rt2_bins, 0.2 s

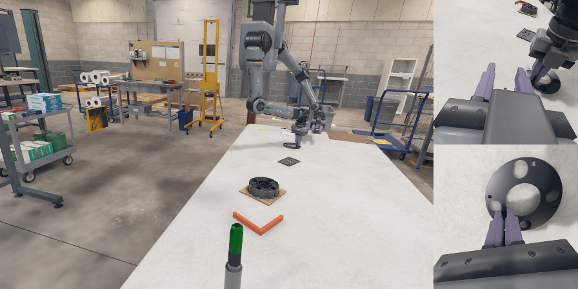R 309 42 24, 1 0 -100, -98 22 -1, 7. L 409 129 106, 1 -96 -28, -100 -1 0, 37. Base. Camera 443 -1577 549, -39 85 -34, 90 43 4

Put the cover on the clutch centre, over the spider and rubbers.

0 128 127 141 127 129 128 254 128 128 128 128 128 128 156 128 128 128
